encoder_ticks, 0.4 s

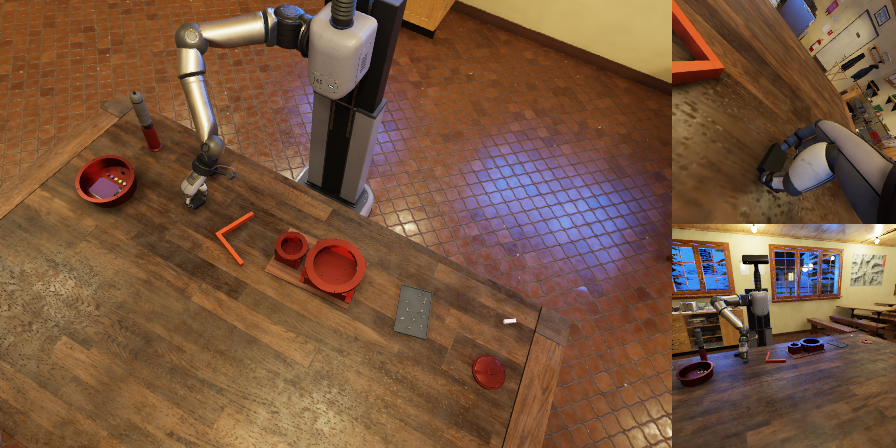R joints 96 45 45 97 39 46 -77, 543 -205 16, 0 0 -100, 96 -29 0, 20, tips 13 17 105, 13 62 105, 5 37 54, -9 34 49. Torso joints 766. Base. Camera 1057 437 1168, -50 -17 -85, -47 88 10
3144,2558,2563,3156,2492,2575,1168,20,13,17,105,13,62,105,5,37,54,-9,34,49,766,0,0,2048

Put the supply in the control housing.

3160,2562,2561,3166,2505,2579,1158,5,13,25,103,14,54,104,5,38,53,-9,36,47,766,0,0,2048
